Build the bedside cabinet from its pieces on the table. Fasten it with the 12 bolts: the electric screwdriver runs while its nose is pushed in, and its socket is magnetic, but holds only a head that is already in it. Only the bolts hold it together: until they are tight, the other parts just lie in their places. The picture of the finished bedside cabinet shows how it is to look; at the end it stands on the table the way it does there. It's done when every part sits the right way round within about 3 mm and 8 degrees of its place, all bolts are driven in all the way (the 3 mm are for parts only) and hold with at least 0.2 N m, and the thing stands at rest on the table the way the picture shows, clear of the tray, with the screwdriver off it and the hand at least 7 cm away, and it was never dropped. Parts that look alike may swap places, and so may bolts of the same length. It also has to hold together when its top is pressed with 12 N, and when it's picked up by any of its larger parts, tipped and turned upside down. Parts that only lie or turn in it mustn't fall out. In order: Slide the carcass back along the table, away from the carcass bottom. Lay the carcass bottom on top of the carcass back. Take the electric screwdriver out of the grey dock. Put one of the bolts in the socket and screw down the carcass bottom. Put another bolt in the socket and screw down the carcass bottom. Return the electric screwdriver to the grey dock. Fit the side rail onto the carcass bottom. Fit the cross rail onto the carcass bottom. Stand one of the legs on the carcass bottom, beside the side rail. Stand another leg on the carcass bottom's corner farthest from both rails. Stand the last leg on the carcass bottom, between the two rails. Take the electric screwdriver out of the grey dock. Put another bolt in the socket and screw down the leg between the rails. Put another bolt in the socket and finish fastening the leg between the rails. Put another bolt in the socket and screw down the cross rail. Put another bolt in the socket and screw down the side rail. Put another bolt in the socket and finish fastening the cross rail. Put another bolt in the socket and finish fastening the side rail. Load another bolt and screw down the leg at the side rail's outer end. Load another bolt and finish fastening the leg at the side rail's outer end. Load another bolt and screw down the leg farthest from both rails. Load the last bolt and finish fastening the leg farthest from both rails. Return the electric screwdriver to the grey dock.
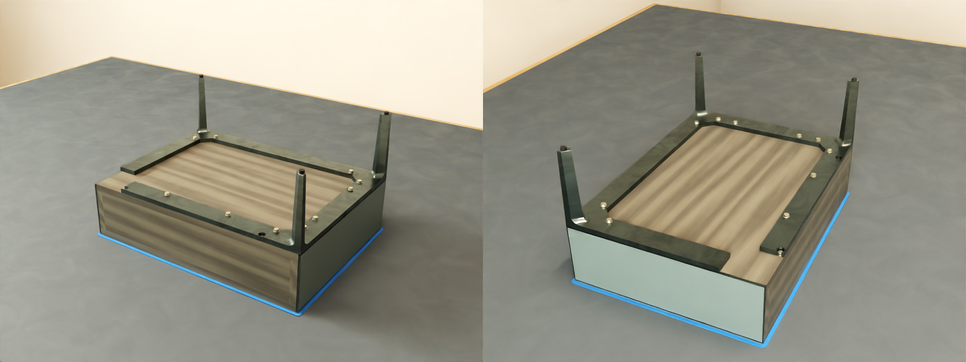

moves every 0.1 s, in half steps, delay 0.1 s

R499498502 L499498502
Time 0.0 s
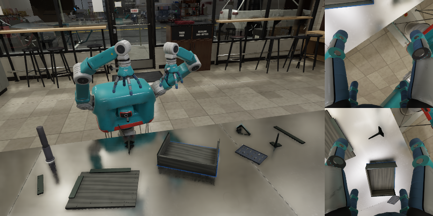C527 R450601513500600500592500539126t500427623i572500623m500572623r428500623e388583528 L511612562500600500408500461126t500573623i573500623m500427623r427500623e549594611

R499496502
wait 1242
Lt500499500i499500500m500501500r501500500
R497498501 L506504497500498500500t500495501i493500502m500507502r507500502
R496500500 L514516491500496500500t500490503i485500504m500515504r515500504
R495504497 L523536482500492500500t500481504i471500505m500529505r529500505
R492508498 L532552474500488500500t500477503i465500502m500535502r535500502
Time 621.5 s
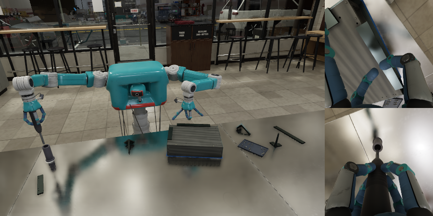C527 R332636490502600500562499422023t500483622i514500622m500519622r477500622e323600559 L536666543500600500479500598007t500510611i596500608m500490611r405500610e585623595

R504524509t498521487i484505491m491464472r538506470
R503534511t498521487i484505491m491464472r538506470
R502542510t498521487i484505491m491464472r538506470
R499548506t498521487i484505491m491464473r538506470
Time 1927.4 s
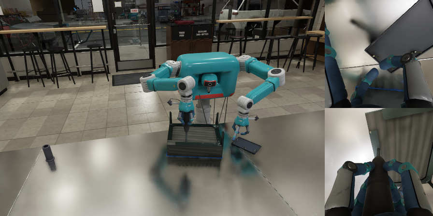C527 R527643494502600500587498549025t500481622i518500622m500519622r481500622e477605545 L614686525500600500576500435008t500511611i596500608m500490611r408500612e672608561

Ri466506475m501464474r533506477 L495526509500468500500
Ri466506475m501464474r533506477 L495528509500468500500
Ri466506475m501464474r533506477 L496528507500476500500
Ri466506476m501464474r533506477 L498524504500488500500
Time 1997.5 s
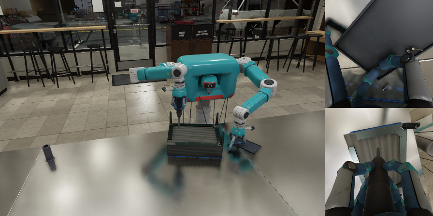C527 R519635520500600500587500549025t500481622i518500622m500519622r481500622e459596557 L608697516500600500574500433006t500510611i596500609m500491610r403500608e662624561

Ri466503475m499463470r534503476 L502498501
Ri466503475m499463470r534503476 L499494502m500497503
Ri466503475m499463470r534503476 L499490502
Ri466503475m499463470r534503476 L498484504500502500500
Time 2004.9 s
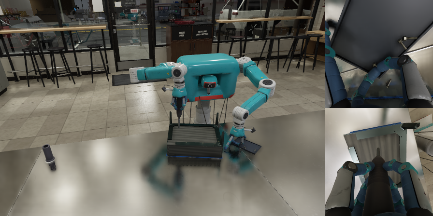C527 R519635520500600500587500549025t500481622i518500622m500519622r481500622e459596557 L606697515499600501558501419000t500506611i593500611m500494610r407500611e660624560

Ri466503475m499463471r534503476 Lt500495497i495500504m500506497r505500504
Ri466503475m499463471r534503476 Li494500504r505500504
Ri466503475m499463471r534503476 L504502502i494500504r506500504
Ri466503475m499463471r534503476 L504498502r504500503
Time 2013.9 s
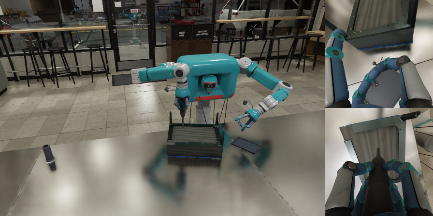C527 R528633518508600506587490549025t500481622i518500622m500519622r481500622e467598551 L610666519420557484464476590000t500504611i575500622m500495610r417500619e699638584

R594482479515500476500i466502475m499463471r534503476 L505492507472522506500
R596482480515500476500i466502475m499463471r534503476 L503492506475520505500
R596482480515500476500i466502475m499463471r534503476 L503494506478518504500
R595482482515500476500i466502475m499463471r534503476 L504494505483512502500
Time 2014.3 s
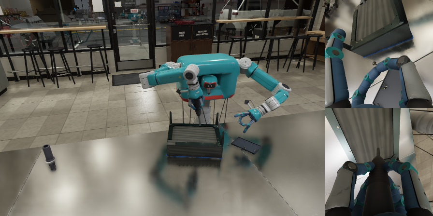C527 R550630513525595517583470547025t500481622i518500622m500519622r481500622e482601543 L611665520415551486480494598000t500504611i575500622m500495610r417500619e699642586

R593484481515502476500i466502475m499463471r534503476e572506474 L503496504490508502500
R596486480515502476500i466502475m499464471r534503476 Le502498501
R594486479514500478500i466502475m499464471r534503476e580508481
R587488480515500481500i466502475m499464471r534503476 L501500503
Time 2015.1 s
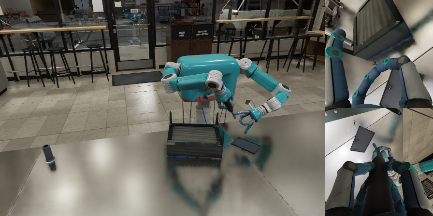C527 R586626506551579535570438537025t500481622i518500622m500519622r481500622e511604537 L612664521414549487485500599000t500504611i575500622m500495610r417500619e699643586

R502494501i466502475m499464471r534502476
Ri466502475m499464471r534502476
Ri466502475m499464471r534502476
Ri466502475m499464471r534502476
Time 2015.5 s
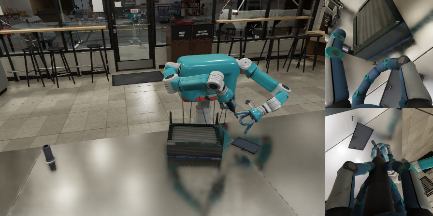C527 R587625505552578536569438537025t500481622i518500622m500519622r481500622e511604537 L612664521414549487485500599000t500504611i575500622m500495610r417500619e699643586

Ri466502475m499464471r534502476
Ri466502475m499464471r534502476
Ri466502475m499464471r534502476
R499496502i466502475m499464471r534502476
Ri466502475m499464471r534502476
Ri466502475m499464471r534502476
Ri466502475m499464471r534502476
Ri466502475m499464471r534502476
Ri466502475m499464472r534502476
Ri466502475m499464472r534502476
Ri466502475m499464472r534502476
Ri466502475m499464471r534502476
Ri466502475m499464471r534502476
Ri466502475m499464472r534502476
Ri466502475m499464472r534502476
Ri466502475m499464472r534502476
Ri466502475m499464472r534502476
Ri466502475m499464472r534502476
Ri466502475m499464472r534502476
Ri466502475m499464472r534502476
Ri466502475m499464472r534502476
Ri466502475m499464472r534502476
Ri466502475m499464472r534502476
Ri466502475m499464472r534502476
Ri466502475m499464472r534502476
Ri466502475m499464472r534502476
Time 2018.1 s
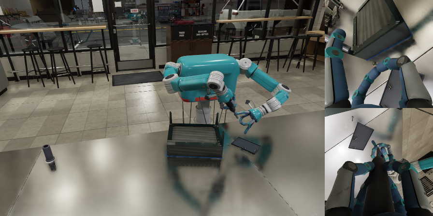C527 R587626505552578536569438537025t500481622i518500622m500519622r481500622e511604537 L612664521414549487485500599000t500504611i575500622m500495610r417500619e699643586

Ri466502475m498464472r534502476
Ri466502475m498464472r534502476
Ri466502475m498464472r534502476
Ri466502475m498464472r534502476
Ri466502475m498464472r534502476
Ri466502475m498464472r534502476
Ri466502475m498464472r534502476
Ri466502475m498464472r534502476
Ri466502475m498464472r534502476
Ri466502475m498464472r534502476
Ri466502475m498464472r534502476
Ri466502475m498464472r534502476
Ri466502475m498464472r534502476
Ri466502475m498464472r534502476
Ri466502475m498464472r534502476
Ri466502475m498464472r534502476
Ri466502475m498464472r534502476
Ri466502475m498464472r534502476
Ri466502475m498464472r534502476
Ri466502475m498464472r534502476
Ri466502475m498464472r534502476
Ri466502475m498464472r534502476
Ri466502475m498464472r534502476
Ri466502475m498464472r534502476
Ri466502475m498464472r534502476
Ri466502475m498464472r534502476
Ri466502475m498464472r534502476
Ri466502475m498464472r534502476
Rt500525484i466502475m498464472r534502476
Ri466502475m498464472r534502476
Ri466502475m498464472r534502476
Ri466502475m498464472r534502476
Ri466502475m498464472r534502476
R501498503498498499500i466502475m498464472r534502476
R504502505496492495500i466502475m498464472r534502476
R508506506490486493500i466502475m498464472r534502476
R508508506489482492500i466502475m498464472r534502476
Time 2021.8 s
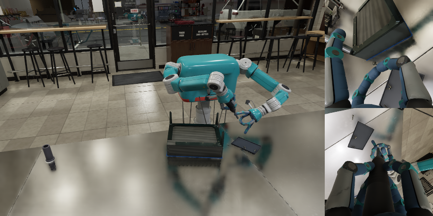C527 R588627505552578536565437543025t500481622i518500622m500519622r481500622e511605537 L612664521414550487485500599000t500504611i575500622m500495610r417500619e699643586

R509510509489480492500i466502475m498464472r534502476
R509508509489482492500i466502475m498464472r534502476
R508504506490488493500i466502475m498464472r534502476
R505500503495492497500i466502475m498464472r534502476
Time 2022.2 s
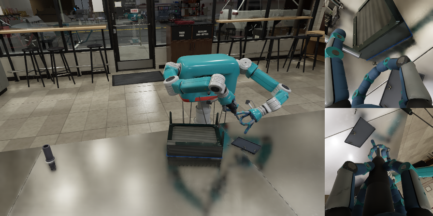C527 R590630507552578536555438556025t500481622i518500622m500519622r481500622e512607537 L612664521414549487485500599000t500504611i575500622m500495610r417500619e699643586

R503498504498496499500i466502475m498464472r534502476
R501496503i466502475m498464472r534502476
Ri466502475m498464472r534502476
Ri466502475m498464472r534502476
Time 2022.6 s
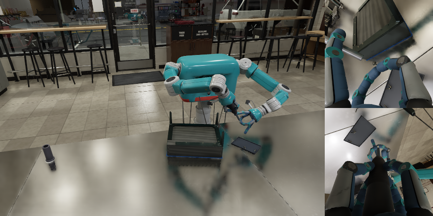C527 R590630507552578536554438557025t500481622i518500622m500519622r481500622e513607537 L612664521414550487485500599000t500504611i575500622m500495610r417500619e699643586

Ri466502475m498464472r534502476
Ri466502475m498464472r534502476
Ri466502475m498464472r534502476
Ri466502475m498464472r534502476
Ri466502475m498464472r534502476
Ri466502475m498464472r534502476
Ri466502475m498464472r534502476
Ri466502475m498464472r534502476
Ri466502475m498464472r534502476
Ri466502475m498464472r534502476
Ri466502475m498464472r534502476
Ri466502475m498464472r534502476
Ri466502475m498464472r534502476
Ri466502475m498464472r534502476
Ri466502475m498464472r534502476
Ri466502475m498464472r534502476
Ri466502475m498464472r534502476
Ri466502475m498464472r534502476
Ri466502475m498464472r534502476
Ri466502475m498464472r534502476
Ri466502475m498464472r534502476
Ri466502475m498464472r534502476
Ri466502475m498464472r534502476
Ri466502475m498464472r534502476
Ri466502475m498464472r534502476
Ri466502475m498464472r534502476
Ri466502475m498464473r534502476
Ri466502475m498464473r534502476
Ri466501475m498464472r534502476
Ri466501475m498464472r534502476
Ri466501475m498464473r534502476
Ri466501475m498464473r534502476
Ri466501475m498464473r534501476
Ri466501475m498464473r534501476
Ri466501475m498464473r534501476
Ri466501475m498464473r534501476
Ri466501475m498464473r534501476
Ri466501475m498464473r534501476
Ri466501475m498464473r534501476
Ri466501475m498464473r534501476
Ri466501475m498464473r534501476
Ri466501475m498464473r534501476
Ri466501475m498464473r534501476
Ri466501475m498464473r534501476
Ri466501475m498464473r534501476
Ri466501475m498464473r534501476
Ri466501475m498464473r534501476 L499494502
Ri466501475m498464473r534501476 L496490500504500500500
Ri466501475m498464473r534501476 L495486497509502500500
Ri466501475m498464473r534501476 L494486499509502500500
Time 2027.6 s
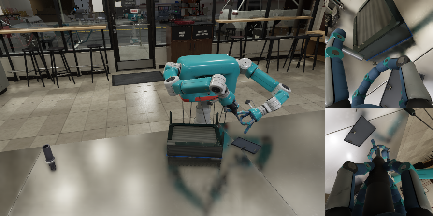C527 R590630507552578536554438557025t500481622i518500622m500519622r481500622e513607537 L611663521414550489485497599000t500504611i575500622m500495610r417500619e698642585

Ri466501475m498464473r534501476 L494486499506502501500
Ri466501475m498464473r534501476 L496486500506502501500
Ri466501475m498464473r534501476 L496488500506502501500
Ri466501475m498464473r534501476 L496492500
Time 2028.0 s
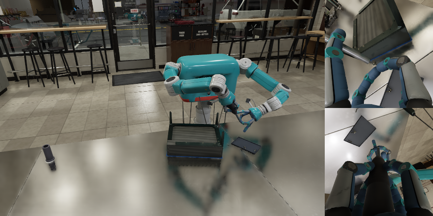C527 R590630507552578536554438557025t500481622i518500622m500519622r481500622e513607537 L610661520414550493487492599000t500504611i575500622m500495610r417500619e697640583

Ri466501475m498464473r534501476 L496494500
Ri466501475m498464473r534501476 L497494501
Ri466501475m498464473r534501476 L497494501
Ri466501475m498464473r534501476
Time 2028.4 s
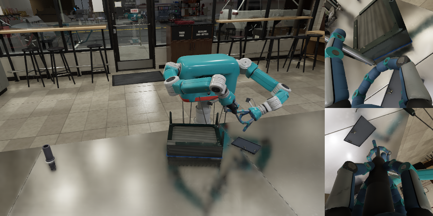C527 R590630507552578536554438557025t500481622i518500622m500519622r481500622e513607537 L609660520413550494487491599000t500504611i575500622m500495610r417500619e696640582

Ri466501475m498464473r534501476 L497494501498496499500
Ri466501475m498464473r534501476 L499494502497490496500
Ri466501475m498464473r534501476 L501494503494486495500
Ri466501475m498464473r534501476 L499496502492486494500
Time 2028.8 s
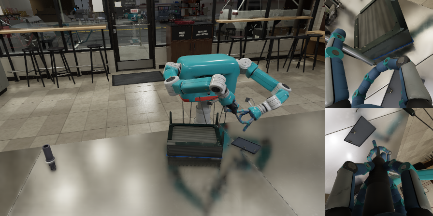C527 R590630507551578536554438557025t500481622i518500622m500519622r481500622e513607537 L609660519415551489482492598000t500504611i575500622m500495610r417500619e698639583

Ri466501475m498464473r534501476 L499496502496490495500
Ri466501475m498464473r534501476 L499496502503498499500t500496497
Ri466501475m498464473r534501476 L501498503506504501500
Ri466501475m498464473r534501476 L501498503506504501500
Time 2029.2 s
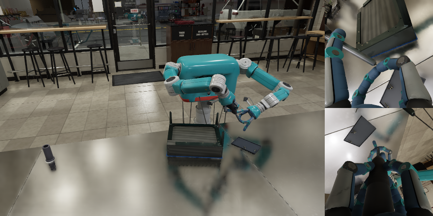C527 R590630507551578536554438557025t500481622i518500622m500519622r481500622e513607537 L609660519417553483477494597000t500504611i575500622m500495610r417500619e699638584

Ri466501475m498464473r534501476 L499496502506504501500
Ri466501475m498464473r534501476 L499496502
Ri466501475m498464473r534501476
Ri466501475m498464473r534501476
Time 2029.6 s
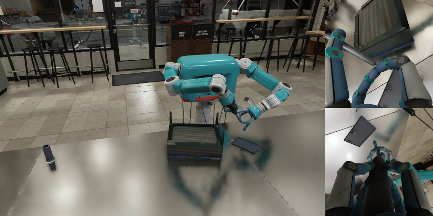C527 R590630507552578536554438557025t500481622i518500622m500519622r481500622e513607537 L609660519416553488480491597000t500504611i576500622m500495610r417500619e698638583

Ri466501475m498464473r534501476
Ri466501475m498464473r534501476
Ri466501475m498464473r534501476
Ri466501475m498464473r534501476
Ri466501475m498464473r534501476
Ri466501475m498464473r534501476
Ri466501475m498464473r534501476
Ri466501475m498464473r534501476
Ri466501475m498464473r534501476
Ri466501475m498464473r534501476 Lm500508494
Ri466501475m498464473r534501476
Ri466501475m498464473r534501476
Ri466501475m498464473r534501476
Ri466501475m498464473r534501476
Ri466501475m498464473r534501476
Ri466501475m498464473r534501476
Ri466501475m498464473r534501476
Ri466501475m498464473r534501476
Ri466501475m498464473r534501476
Ri466501475m498464473r534501476
Ri466501475m498464473r534501476
Ri466501475m498464473r534501476
Ri466501475m498464473r534501476
Ri466501475m498464473r534501476
Ri466501475m498464473r534501476
Ri466501475m498464473r534501476
Ri466501475m498464473r534501476
Ri466501475m498464473r534501476
Ri466501475m498464473r534501476
Ri466501475m498464473r534501476
Ri466501475m498464473r534501476
Ri466501475m498464473r534501476
Ri466501475m498464473r534501476
Ri466501475m498464473r534501476
Ri466501475m498464473r534501476 L499498502498498499500
Ri466501475m498464473r534501476 L499496502495494497500
Ri466501475m498464473r534501476
Ri466501475m498464473r534501476 L499496502505506503500
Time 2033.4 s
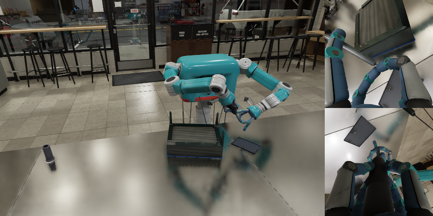C527 R590630507551578536554438557025t500481622i518500622m500519622r481500622e513607537 L609660519417553485478493597000t500504611i576500622m500495610r417500619e699638583

Ri466501475m498464473r534501476 L499496502511512506500
Ri466501475m498464473r534501476 L499496502504502502500
Ri466501475m498464473r534501476 L499496502496494498500
Ri466501475m498464473r534501476
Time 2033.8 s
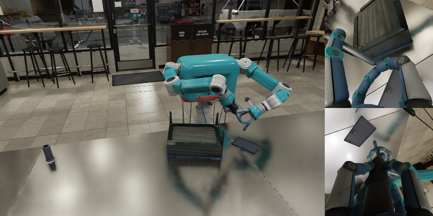C527 R590630506552578536554438557025t500481622i518500622m500519622r481500622e513607537 L609660519415552490481489598000t500504611i576500622m500495610r417500619e698638582

Ri466501475m498464473r534501476
Ri466501475m498464473r534501476
Ri466501475m498464473r534501476
Ri466501475m498464473r534501476
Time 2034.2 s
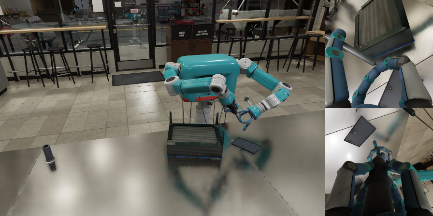C527 R590630507551578536554438557025t500481622i518500622m500519622r481500622e513607537 L609660519416553487480491597000t500504611i575500622m500495610r417500619e698638583

Ri466501475m498464473r534501476
Ri466501475m498464473r534501476
Ri466501475m498464473r534501476
Ri466501475m498464473r534501476
Ri466501475m498464473r534501476
Ri466501475m498464473r534501476
Rm498464473r534501476
Rm498464473
Rm498465473
Rm498465473
Rm498465473
Rm498464473
Rm498464474
Rm498465474
Rm498465473
Rm498464473
Rm498464474
Rm498465474 Lm500508493
Rm498465474
Rm498465474
Rm498464474
Rm498464474
Rm498465474
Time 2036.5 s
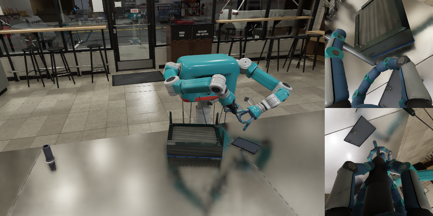C527 R590630507551578536554438557025t500481622i518500622m500519622r481500622e513607537 L609660519416553487480491597000t500504611i575500622m500495610r417500619e698638583

Rm498465474
Rm498465474
Rm498465474
Rm498465474
Rm498465474
Rm498465474
Rm498465474
Rm498465474
Rm498465474
Rt500526484m498465474 L501496503498498499500
Rm498465474 L501496503495494497500
Rm498465474 L499496502498496499500
Rm498464474 L499498502507508504500
Rm498465474 L498496499509512505500
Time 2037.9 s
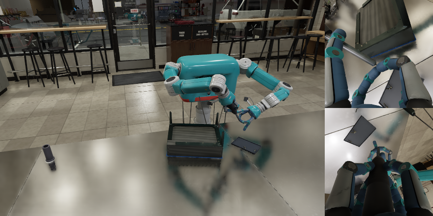C527 R590630507552578536554438557025t500481622i518500622m500519622r481500622e513607537 L609660519417553485477493597000t500504611i575500622m500495610r417500619e699638583

Rm498465474 L498496499502502501500
Rm498465474 L499494502496494498500t500498499i501500500m500506495
Rm498465474 Li504500498r497500498
Rm498465474 Li506500497r496500497
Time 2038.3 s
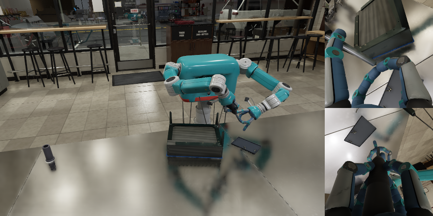C527 R590630507552578536554438557025t500481622i518500622m500519622r481500622e513607537 L609659519416553488480490598000t500504612i575500622m500495610r417500619e698638583

Rm498465474 L500498500t500498498i506500497r495500497
Rm498465474
Rm498465474 Li503500498r496500497
Rm498465474
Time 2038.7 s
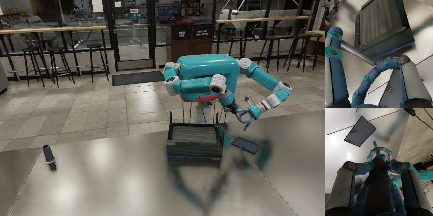C527 R590630506552578536554438557025t500481622i518500622m500519622r481500622e513607537 L609659519416553488480490597000t500505612i580500620m500495610r414500617e698638583

Rm498465474 Li502500499r499500499
Rm498465474 Li502500499r501500501
Rm498465474 Lr502500501
Rm498465474 Lt500497498m500505496
Rm498465474 Lr500500499
Rm498465474 Lr502500501
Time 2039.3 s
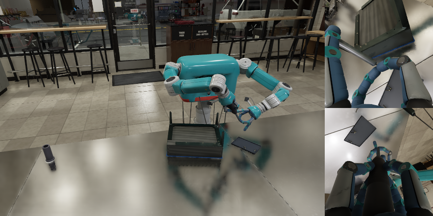C527 R590630507552578536554438557025t500481622i518500622m500519622r481500622e513607537 L609660519416553488480490597000t500505611i582500618m500495610r414500616e698638583

Rm498465474 Lr503500502
Rm498465474
Rm498465474
Rm498465474
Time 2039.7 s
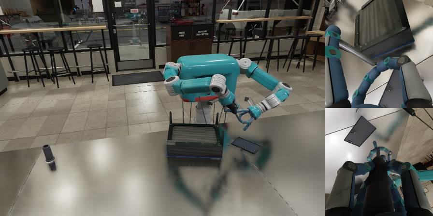C527 R590630507552578536554438557025t500481622i518500622m500519622r481500622e513607537 L609659519416553488480490597000t500505611i582500618m500495610r417500618e698638583

Rm498465474
Rm498465474
Rm498465474
Rm498465474
Rm498465474
Rm498465474
Rm498465474
Rm498465474
Rm498465474
Rm498465474
Rm498465474
Rm498465474
Rm498465474
Rm498465474
Rm498465474
Rm498465474
Rm498465474
Rm498465474
Rm498465474 Lt500498499m500503498
Rm498465474 Lt500499500i501500500m500501500
Rm498465474 Lt500501500i501500500m500499500
Rm498465474 Lt500503500i500500499m500497500
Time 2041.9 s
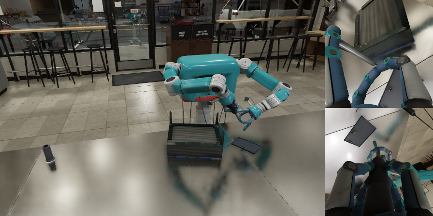C527 R590630507552578536554438557025t500481622i518500622m500519622r481500622e513607537 L609659519416553488480490597000t500505612i582500619m500495610r417500618e698638583

Rm498465474 L499498502t500504500i501500499m500496500
Rm498465474 Lt500508499i502500499m500493500r498500499
Rm498465474 Li508500495m500494501r492500495
Rm498465474 Li510500494r490500493
